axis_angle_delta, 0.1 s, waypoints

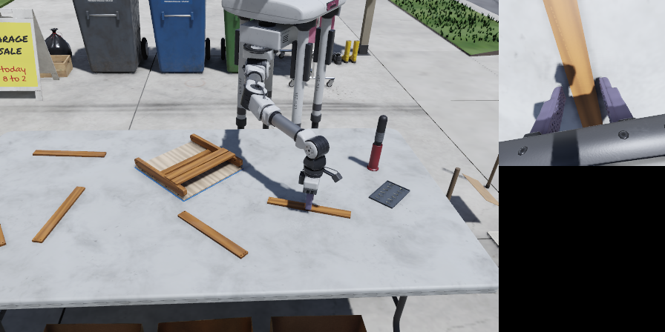R 708 498 791, 0 0 -100, 96 29 0, 46. Base. Camera 1873 933 1727, -72 -43 -54, -52 85 2

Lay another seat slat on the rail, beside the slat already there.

position: 0.0 0.0 -0.2; rotation: 0.40 -0.36 0.84 0.3
